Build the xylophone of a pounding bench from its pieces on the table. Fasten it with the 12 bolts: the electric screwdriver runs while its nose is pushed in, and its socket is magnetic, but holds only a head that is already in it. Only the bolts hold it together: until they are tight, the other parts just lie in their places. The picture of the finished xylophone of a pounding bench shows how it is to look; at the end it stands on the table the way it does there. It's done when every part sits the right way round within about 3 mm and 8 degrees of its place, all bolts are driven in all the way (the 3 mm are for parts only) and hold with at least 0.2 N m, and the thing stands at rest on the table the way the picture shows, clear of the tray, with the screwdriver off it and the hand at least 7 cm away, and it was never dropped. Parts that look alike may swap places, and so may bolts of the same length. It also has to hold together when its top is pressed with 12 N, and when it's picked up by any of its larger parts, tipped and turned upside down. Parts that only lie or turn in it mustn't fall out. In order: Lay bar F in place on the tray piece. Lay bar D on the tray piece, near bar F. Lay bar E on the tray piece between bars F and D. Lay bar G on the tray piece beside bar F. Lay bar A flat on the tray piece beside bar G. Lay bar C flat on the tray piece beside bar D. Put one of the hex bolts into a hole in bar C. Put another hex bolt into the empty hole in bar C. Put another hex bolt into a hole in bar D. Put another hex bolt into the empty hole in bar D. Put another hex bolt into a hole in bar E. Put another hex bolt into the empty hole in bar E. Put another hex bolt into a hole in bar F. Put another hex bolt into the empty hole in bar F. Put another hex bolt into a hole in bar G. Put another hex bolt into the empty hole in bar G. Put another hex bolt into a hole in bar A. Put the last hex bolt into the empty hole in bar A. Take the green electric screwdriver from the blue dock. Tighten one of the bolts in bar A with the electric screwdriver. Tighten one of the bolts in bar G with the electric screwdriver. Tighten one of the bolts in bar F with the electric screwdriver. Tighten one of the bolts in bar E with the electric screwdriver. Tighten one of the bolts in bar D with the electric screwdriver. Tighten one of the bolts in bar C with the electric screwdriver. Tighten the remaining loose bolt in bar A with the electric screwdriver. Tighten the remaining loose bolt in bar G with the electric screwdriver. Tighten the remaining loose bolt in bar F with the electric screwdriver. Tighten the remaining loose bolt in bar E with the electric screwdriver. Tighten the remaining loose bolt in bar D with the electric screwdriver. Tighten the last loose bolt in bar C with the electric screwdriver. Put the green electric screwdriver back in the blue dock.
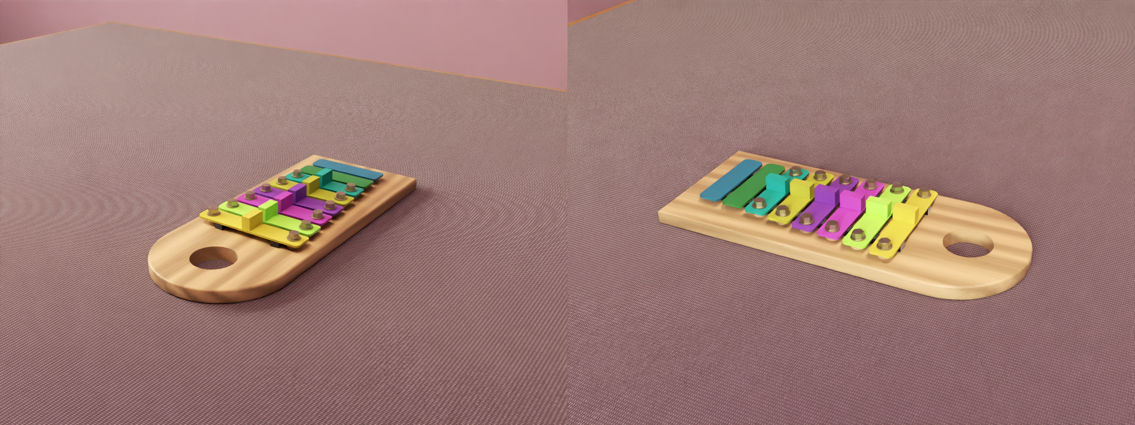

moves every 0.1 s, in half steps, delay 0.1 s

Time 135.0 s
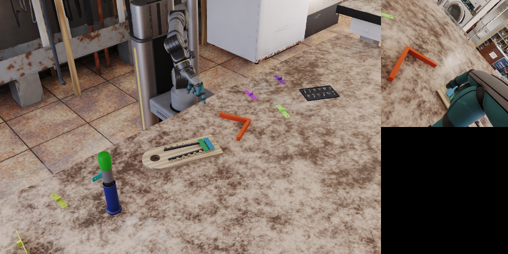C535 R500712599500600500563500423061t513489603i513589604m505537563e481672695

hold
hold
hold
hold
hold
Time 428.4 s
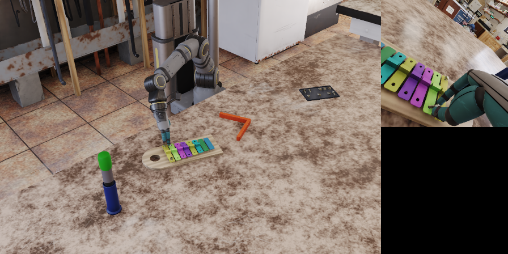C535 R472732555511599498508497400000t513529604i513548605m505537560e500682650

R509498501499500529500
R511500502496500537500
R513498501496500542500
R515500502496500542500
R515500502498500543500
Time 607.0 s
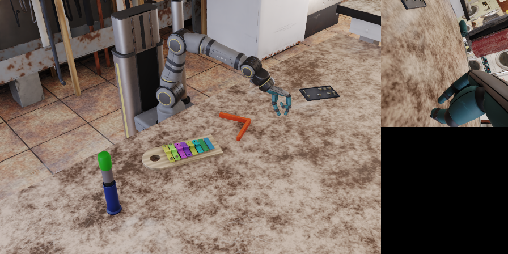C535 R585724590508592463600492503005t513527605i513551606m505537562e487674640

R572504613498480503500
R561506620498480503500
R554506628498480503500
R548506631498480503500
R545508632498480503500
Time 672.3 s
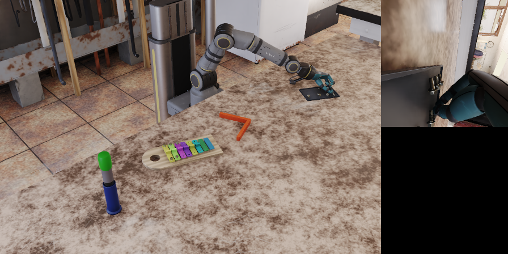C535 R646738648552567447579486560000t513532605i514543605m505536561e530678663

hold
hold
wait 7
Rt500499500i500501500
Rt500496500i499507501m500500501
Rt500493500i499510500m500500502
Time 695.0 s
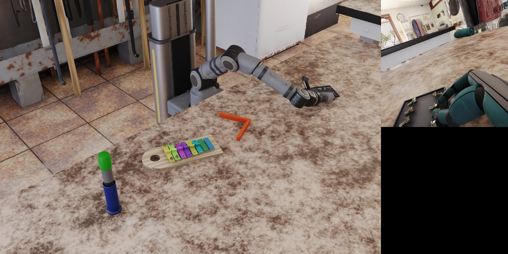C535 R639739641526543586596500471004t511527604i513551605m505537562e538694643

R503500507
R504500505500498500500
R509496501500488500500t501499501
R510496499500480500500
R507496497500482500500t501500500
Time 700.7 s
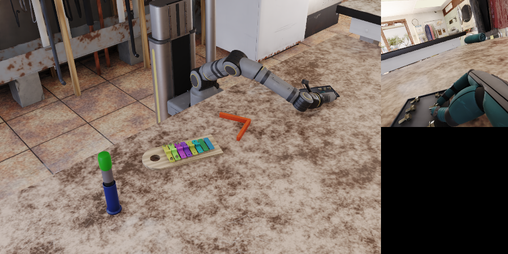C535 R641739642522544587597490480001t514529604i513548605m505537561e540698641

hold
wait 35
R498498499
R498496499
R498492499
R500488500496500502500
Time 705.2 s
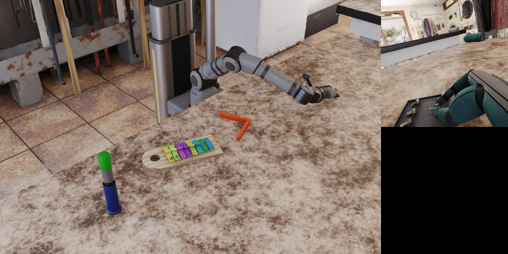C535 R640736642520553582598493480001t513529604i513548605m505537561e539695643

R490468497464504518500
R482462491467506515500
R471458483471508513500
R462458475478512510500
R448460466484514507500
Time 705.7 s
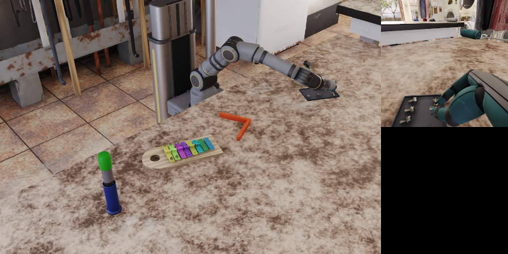C535 R636729639516573566597499477001t513529604i513548605m505537561e536686653

R439466459490516506500
R430474453492518502500
R425482453493520503500
R422490451493520503500
R420494450493522503500
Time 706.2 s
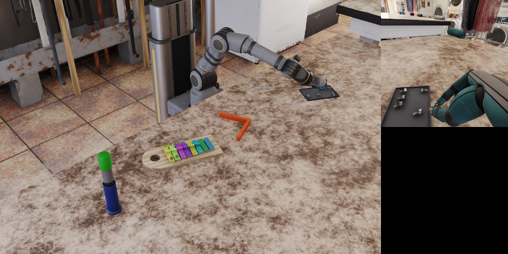C535 R623724630523578559593500464001t513529604i513548605m505537561e526679659

R419498449493522503500
R419498449493522503500
R420498447493520503500
R421498448493520503500
R420500447494520506500
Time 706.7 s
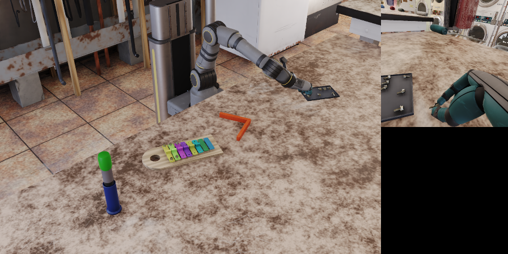C535 R609724621530580552587499451001t513529604i513548605m505537561e520675664

R420500450494522506500
R420500450494522506500
R420500450495522504500
R419498449495522504500
R420498447495520504500
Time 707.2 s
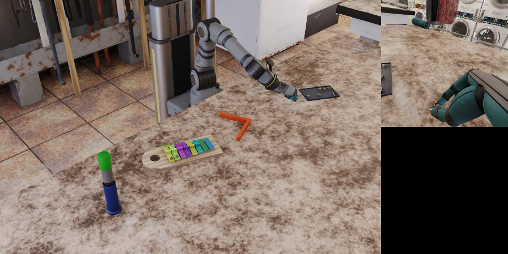C535 R593724610534583543579499438001t513529604i513548605m505537561e514673669

R420498447494520506500
R421500448494520506500
R420498447494522506500
R421498448494522506500
R421498448494522506500
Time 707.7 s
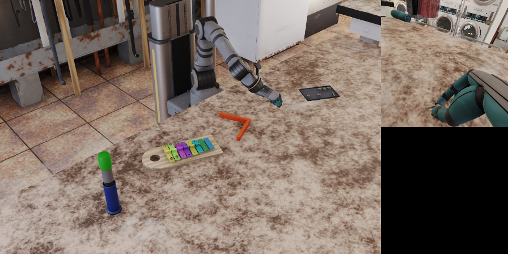C535 R575724599538586534568499426001t513529604i513548605m505537561e511672673

R421500448494522506500
R421500448496522507500
R421500448496522507500
R421498448496522507500
R422498451496522507500
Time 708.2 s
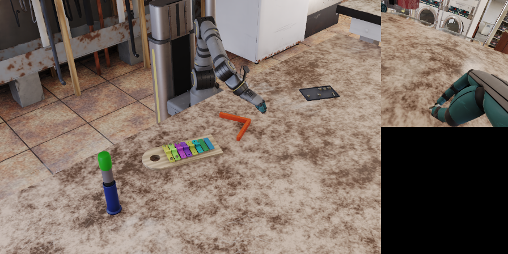C535 R559724588538589525556499417001t513529604i513548605m505537561e509672672

R420500450497522505500
R421500448497522505500
R421500448496522507500
R423500449496522507500
R421500448496522507500
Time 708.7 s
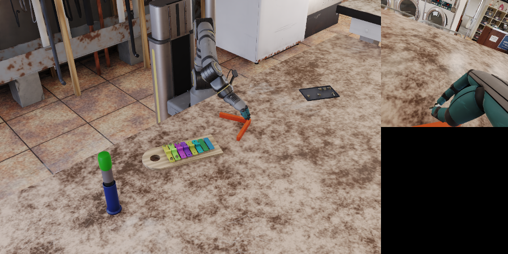C535 R543724578538591517542499409001t513529604i513548605m505537561e508672670

R422498447496522507500
R422500447498522508500
R422500447498522508500
R421500448498522508500
R421500448498522508500
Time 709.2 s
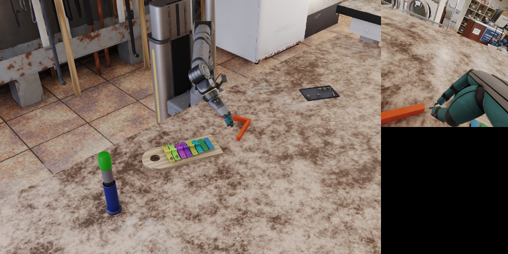C535 R528724568536593510529499404001t513529604i513548605m505537561e507673665

R424500448498522508500
R424500448498522508500
R424500448498522508500
R423500449499522506500
R424500448499522506500
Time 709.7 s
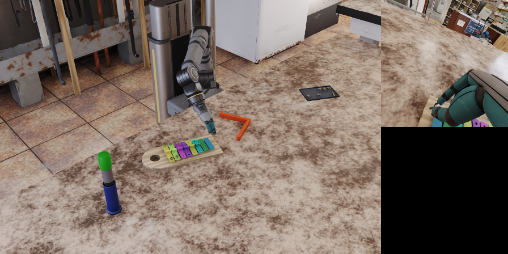C535 R512724557532595504514499401001t513529604i513548605m505537561e506676658

R424502448499522506500
R424504448498522508500
R426506449498522508500
R428510450498520508500
R434516454499520506500
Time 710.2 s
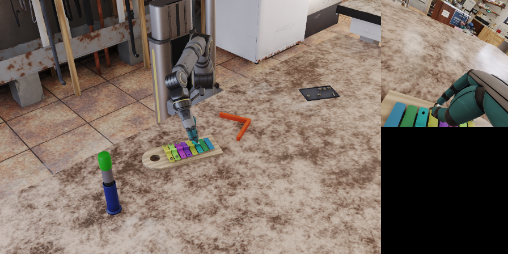C535 R495724545527596498498499400001t513529604i513548605m505537561e504681647

R442520461499516506500
R453518470500514504500
R465514477500510504500
R477510484
hold
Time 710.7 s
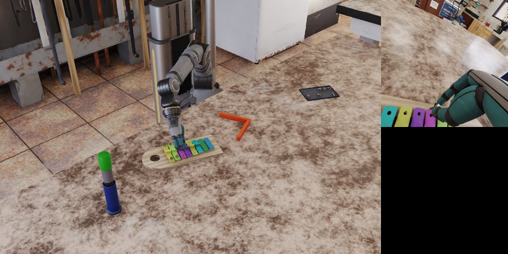C535 R486728539524597496489499401001t513529604i513548605m505537561e502686642

hold
R500500500500502500500
hold
hold
hold
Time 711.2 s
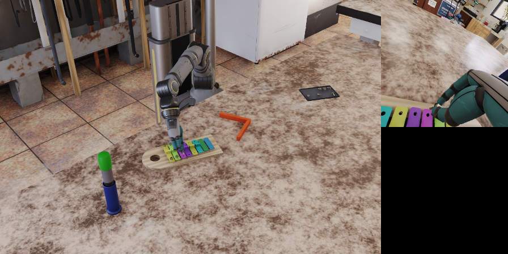C535 R485728539524597496488498401001t513529604i513548605m505537561e501686641

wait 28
R500502500
R499504502499500502500
R498508503
R499510506498500503500
R499510506
R499512506498502503500
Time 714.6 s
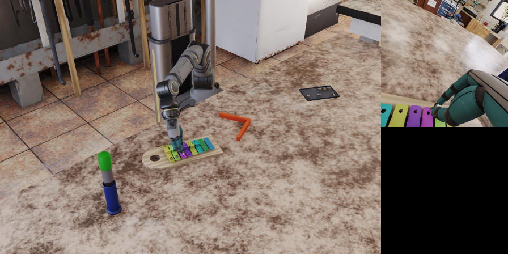C535 R485730539523597495488498401001t513529604i513548605m505537561e502685642

R500510504
R499508502
hold
R498504499
hold
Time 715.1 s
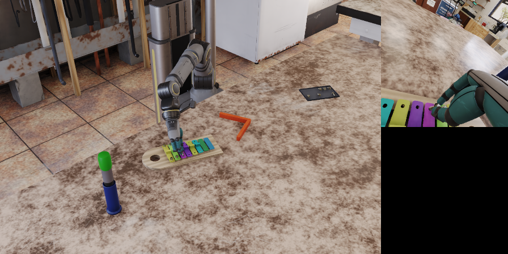C535 R484731540521598494487497401001t513529604i513548605m505537561e502685643

R497502501
R497502501499500502500
R499500502500500504500
R503500499502500513500
R507498500503500525500
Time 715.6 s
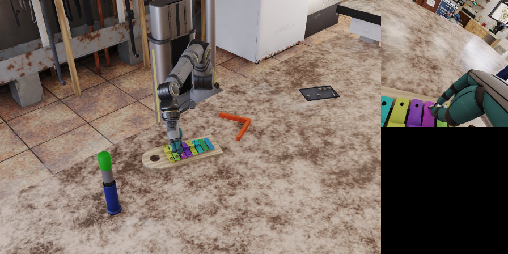C535 R484732540521598494487496401001t513529604i513548605m505537561e502685643

R513498498505500535500
R514498499504500540500
R515498498505500543500
R515500498505500543500
R515500498505500543500
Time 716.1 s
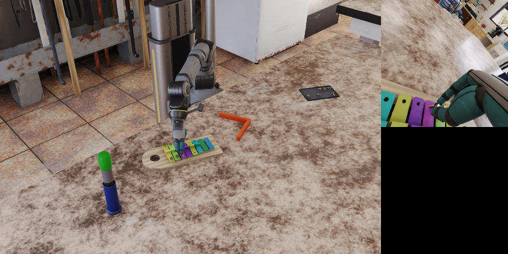C535 R485732540499600496488496401001t513529604i513548605m505537561e508684643

R513502498502500539500
R510500499502500532500
hold
hold
hold
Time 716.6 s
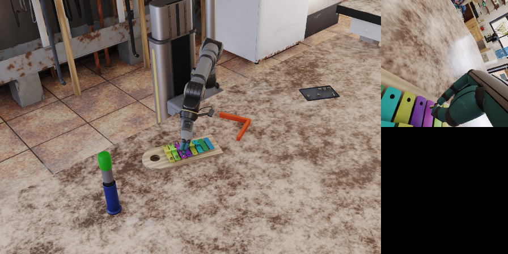C535 R487732540474597499489496401001t513529604i513548605m505537561e515685643

hold
hold
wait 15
R502502501498500503500
R503502502490500508500
R505504503484500511500
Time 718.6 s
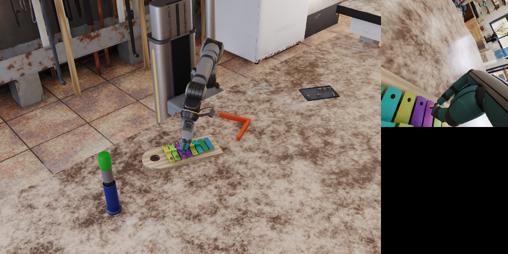C535 R487732540473596499489495401001t513529604i513548605m505537561e515685643

R505504503480500514500
R504506505483502513500
R503506502
R502504501
R500502500498500503500
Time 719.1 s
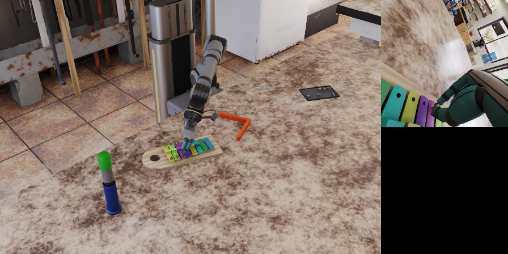C535 R487733540465593488489484402001t513529604i513548605m505537561e520682648

R498502499499500502500t500501500i500499500
Rt500501500i500499500
Rt500499500i500501500
Rt500498500i500502500
hold
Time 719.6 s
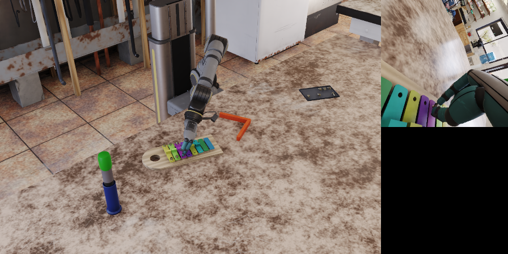C535 R487734540464593488489483402001t513528604i513548605m505537561e520682648

hold
Rt500501500i500502500m500500501
Rt499500500
Rm500500501
Rm500500501
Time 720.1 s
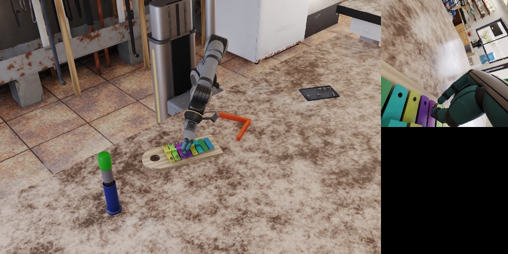C535 R487734540464593488489483402003t513528604i513551605m505537561e520682648

hold
hold
hold
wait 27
R500496500
R500490500
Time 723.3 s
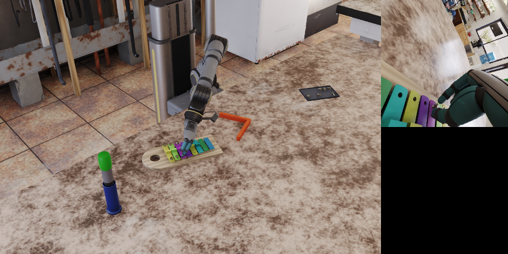C535 R487734540464593488489483402004t512527604i513551605m505537562e520682648

R503482502
R511472509500496500500
R525464517500492500500
R544460531502484501500
R567462544502478501500
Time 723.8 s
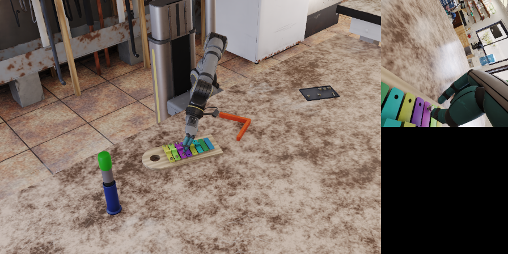C535 R490728542465593486493483402004t512527604i513551605m505537562e519680652

R586470559504470500500
R601480569504466500500
R610488577504462500500
R612494581503460502500
R614498582503460502500
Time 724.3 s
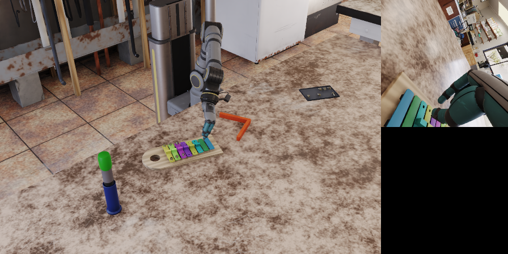C535 R508724554467592481513485402004t512527604i513551605m505537562e516674665

R616500583505460503500
R616500583506460501500
R616500583505460503500
R616500583503460502500
R615500580503460502500
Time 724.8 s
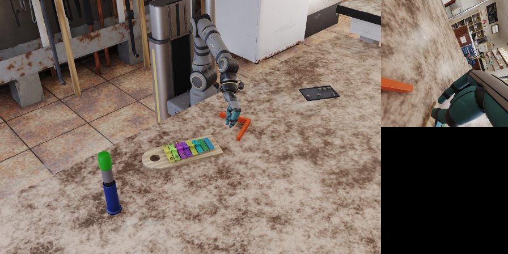C535 R534724572472592474543488411004t512527604i513551605m505537562e504671679

R615500580503460502500
R613500579505460503500
R612500581503460502500
R612502581503460502500
R615502580502460504500
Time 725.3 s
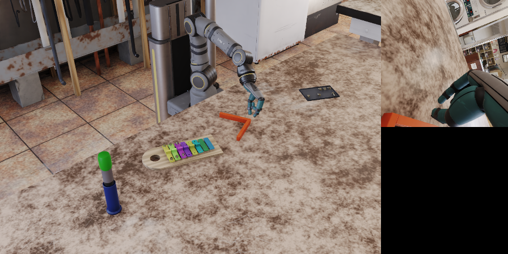C535 R555724587478592469564490424004t512527604i513551605m505537562e500671682

R615502580502460504500
R616500579502460504500
R615500580502460504500
R615500580502460504500
R612500581501460503500
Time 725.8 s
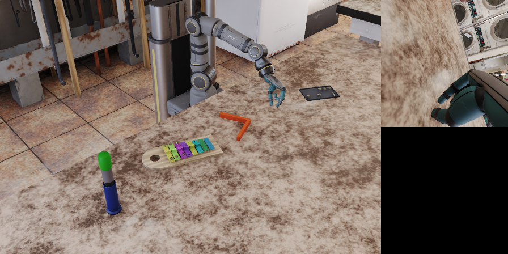C535 R581724605485592464585494447004t512527604i513551605m505537562e503671681

R612500581501458503500
R612500581501458503500
R613500579501460503500
R613500579501460503500
R614500578501460503500
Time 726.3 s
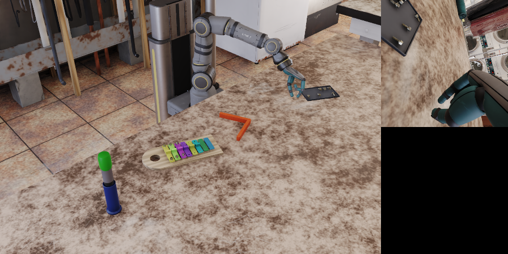C535 R604724621493592461596496473004t512527604i513551605m505537562e512671679

R614500578501460503500
R614500578499460502500
R614500578499460502500
R613506577499460502500e580524499
R607512574499460502500
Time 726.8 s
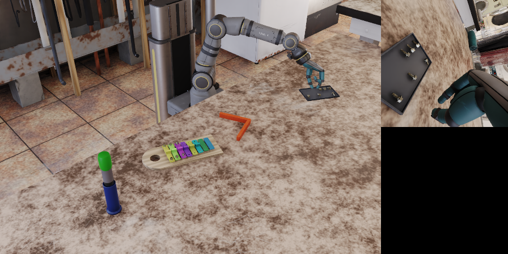C535 R628724637502592460600499501004t512527604i513551605m505537562e527674678

R597518567499464502500
R581520555499470502500
R560520540499478502500
R537514527500486500500
R520508514
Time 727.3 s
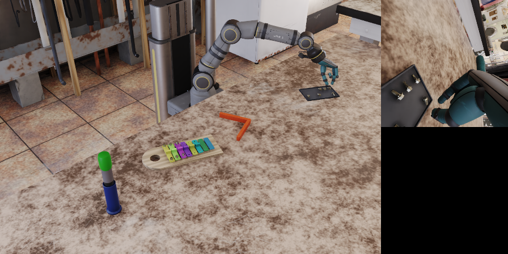C535 R644728648508591460598501521004t512527604i513551605m505537562e539680677

hold
hold
hold
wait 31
R501502498496500500500
R501506498488500500500
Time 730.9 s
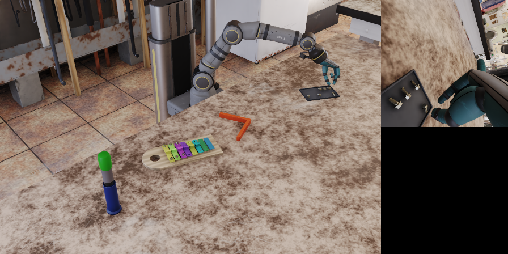C535 R645728649509591461598500522004t512527604i513551605m505537562e540680677

R503514499477500500500
R504520500468500499500
R507524500459498499500
R509528501456498499500
R509528501457498498500
